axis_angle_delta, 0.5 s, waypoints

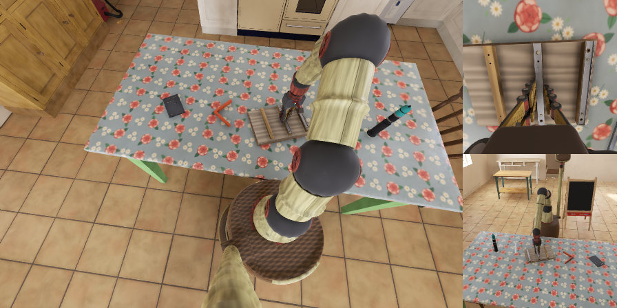R 494 -292 800, 1 0 -100, -9 -100 0, 16. Base. Camera 33 169 1623, 38 -13 -91, -31 -95 0

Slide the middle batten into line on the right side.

position: 0.0 0.0 -0.1; rotation: 0.63 0.32 0.70 0.2; gripper: 0.7
base: 0.0 0.0 0.0
